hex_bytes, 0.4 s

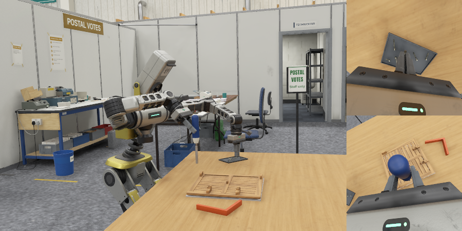R 94 265 1672, 62 70 -36, -50 0 -87, 33. L 361 495 2126, 1 100 -3, -76 -2 -64, 2. Base. Camera 529, 0 12 99, 100 4 0

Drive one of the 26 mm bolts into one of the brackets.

91538583A8B780B733C938FA9CE784660A0E9A1F49800800800
